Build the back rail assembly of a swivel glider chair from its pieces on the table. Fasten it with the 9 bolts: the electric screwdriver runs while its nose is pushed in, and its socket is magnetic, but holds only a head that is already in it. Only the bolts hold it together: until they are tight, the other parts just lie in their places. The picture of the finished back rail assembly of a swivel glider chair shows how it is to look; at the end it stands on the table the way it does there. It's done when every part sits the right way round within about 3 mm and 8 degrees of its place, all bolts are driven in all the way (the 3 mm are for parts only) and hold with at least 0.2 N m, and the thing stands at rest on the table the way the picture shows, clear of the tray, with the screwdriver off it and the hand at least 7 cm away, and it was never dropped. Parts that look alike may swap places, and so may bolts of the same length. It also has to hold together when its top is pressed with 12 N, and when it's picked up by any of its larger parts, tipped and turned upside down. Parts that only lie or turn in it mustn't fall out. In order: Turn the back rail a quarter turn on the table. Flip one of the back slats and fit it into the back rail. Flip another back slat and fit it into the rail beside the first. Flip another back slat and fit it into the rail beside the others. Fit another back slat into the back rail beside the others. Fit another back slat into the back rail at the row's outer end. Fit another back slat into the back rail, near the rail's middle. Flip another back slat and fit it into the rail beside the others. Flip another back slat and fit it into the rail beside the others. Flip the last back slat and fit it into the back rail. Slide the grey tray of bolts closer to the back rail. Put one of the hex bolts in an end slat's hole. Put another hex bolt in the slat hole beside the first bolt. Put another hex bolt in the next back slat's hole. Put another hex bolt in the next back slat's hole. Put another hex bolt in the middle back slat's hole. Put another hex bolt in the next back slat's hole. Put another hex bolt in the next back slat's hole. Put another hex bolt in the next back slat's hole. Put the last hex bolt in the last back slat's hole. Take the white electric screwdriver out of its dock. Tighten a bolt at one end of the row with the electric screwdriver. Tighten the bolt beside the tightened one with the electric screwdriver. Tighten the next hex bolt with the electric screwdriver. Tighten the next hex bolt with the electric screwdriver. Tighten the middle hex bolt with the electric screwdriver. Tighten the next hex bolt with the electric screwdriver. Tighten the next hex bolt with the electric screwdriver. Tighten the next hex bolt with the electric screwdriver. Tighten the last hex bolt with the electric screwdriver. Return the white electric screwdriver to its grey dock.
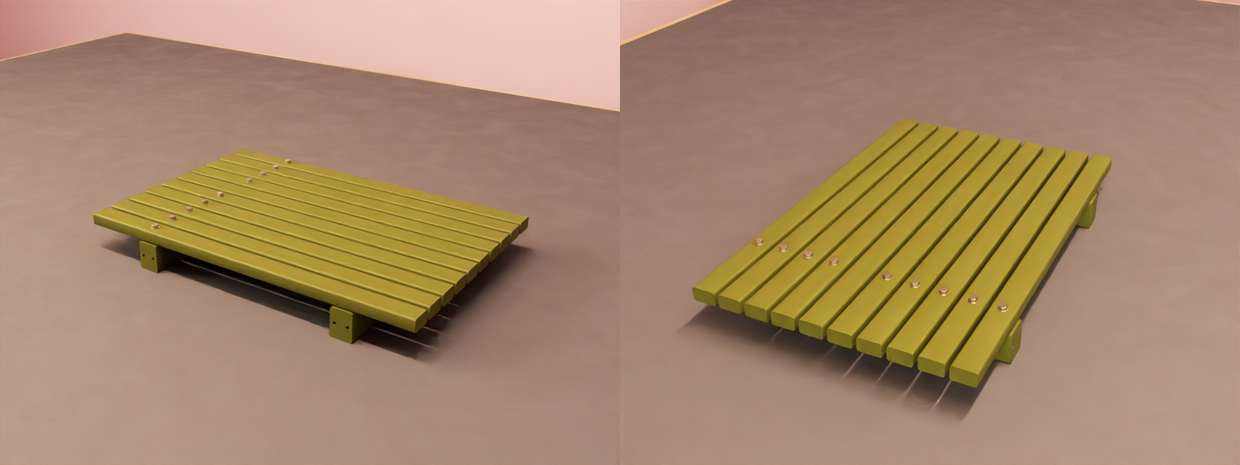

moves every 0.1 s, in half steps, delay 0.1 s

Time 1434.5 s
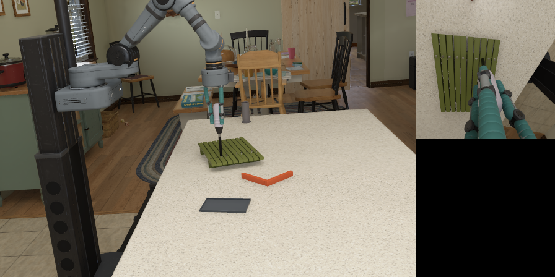C516 R502616709500600500449499414033e464498719

hold
hold
hold
hold
hold
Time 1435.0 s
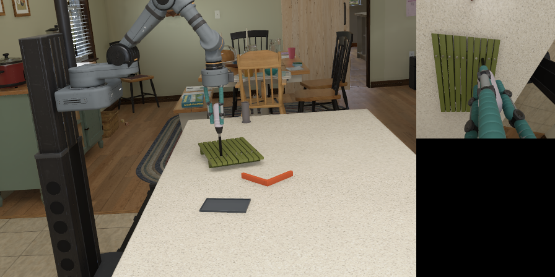C516 R502616709500600500449499414033e464498719

hold
hold
hold
hold
hold
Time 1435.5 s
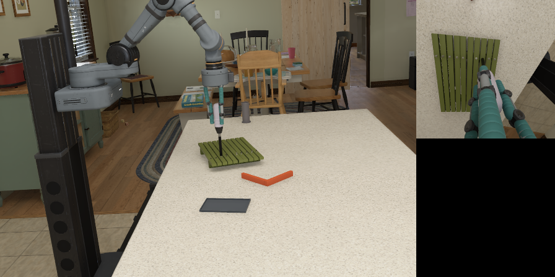C516 R502616709500600500449499414033e464498719

hold
hold
hold
hold
hold
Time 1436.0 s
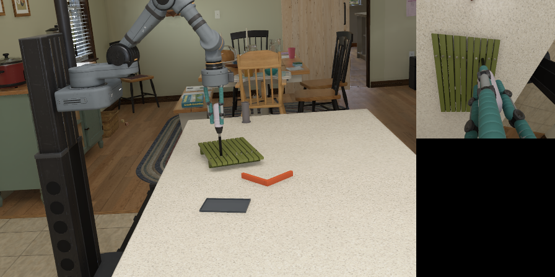C516 R502616709500600500449499414033e464498719

hold
hold
hold
hold
hold
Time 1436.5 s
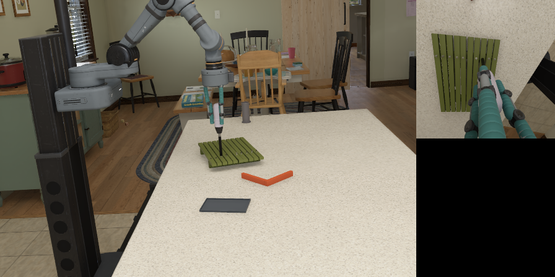C516 R502616709500600500449499414033e464498719

hold
R498496501
R498494501
hold
hold
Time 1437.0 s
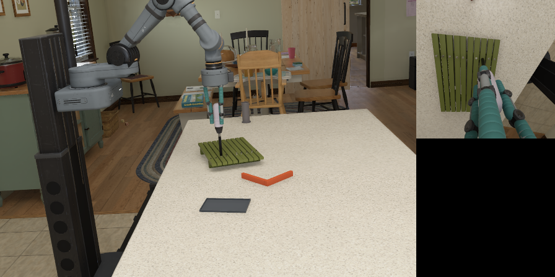C516 R502615709500600499449499414033e463498719

hold
hold
hold
hold
hold
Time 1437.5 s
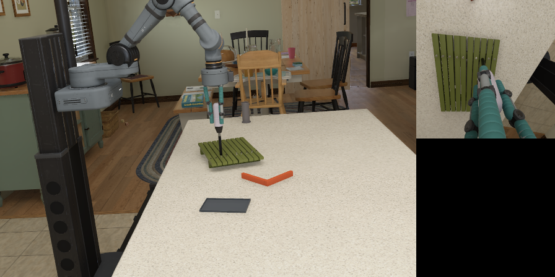C516 R502615709500600499449499414033e463498719

hold
hold
hold
R498500501
hold
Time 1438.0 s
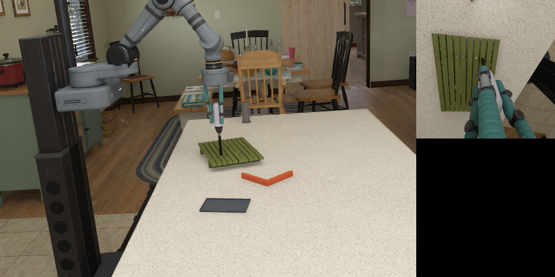C516 R502615709500600499449499414033e463498719

hold
R501500502
hold
R500500500
hold
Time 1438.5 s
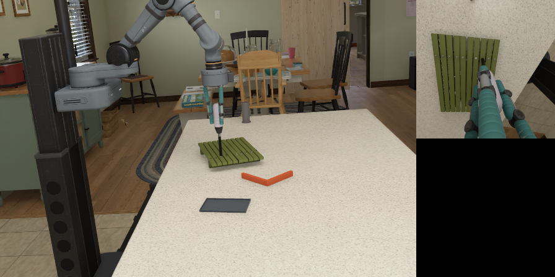C516 R502616709500600499449499414033e463498719

hold
hold
hold
hold
hold
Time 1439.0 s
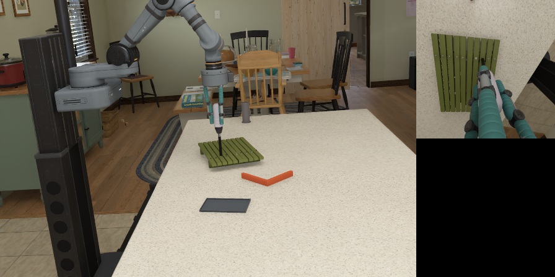C516 R502616709500600499449499414033e463498719

hold
hold
hold
R501502502
R501506502
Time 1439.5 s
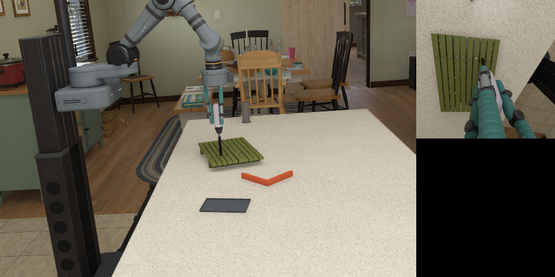C516 R502616709500600499449499414033e463498719

hold
R500506500
R500506500
hold
R501508502
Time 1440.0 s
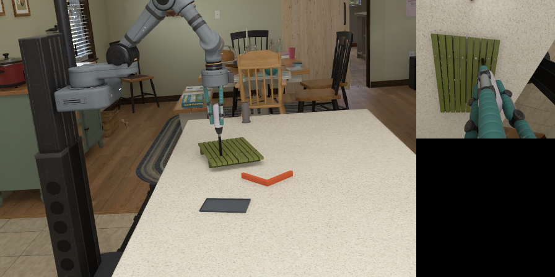C516 R502616709500600499449499414033e464499719

hold
hold
hold
R498508501
hold
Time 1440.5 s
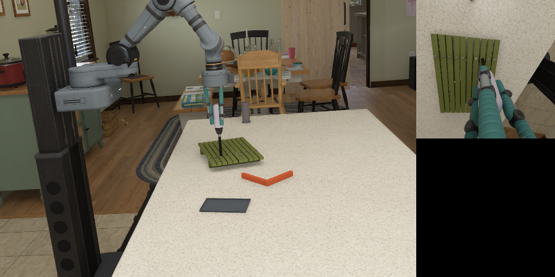C516 R502617709500600499449499414033e464499719

hold
R501508502
hold
hold
hold
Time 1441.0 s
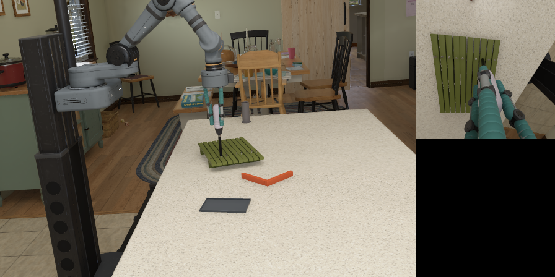C516 R502617709500600499449499414033e464499719

hold
R500508500
hold
hold
R501508502
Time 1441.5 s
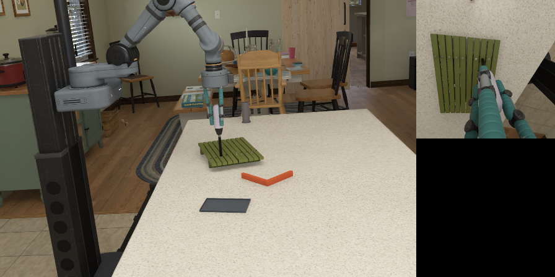C516 R502617709500600499449499414033e464499719

hold
hold
hold
hold
hold
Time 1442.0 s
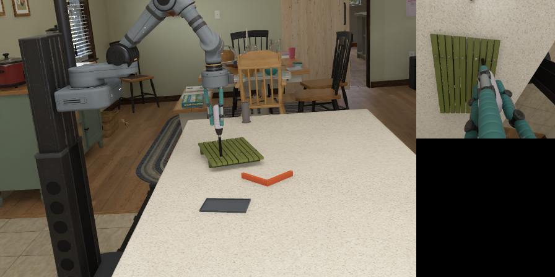C516 R502617709500600499449499414033e464499719

R500510500
hold
R501510502
hold
R499510503
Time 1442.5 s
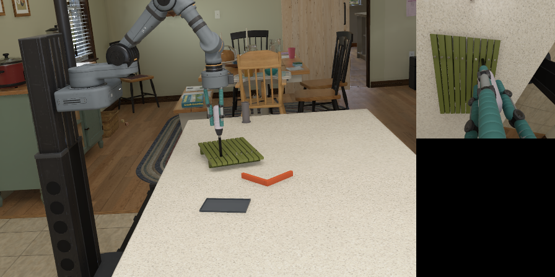C516 R502618709500600499449499414033e465500719

hold
R500512500
hold
hold
hold
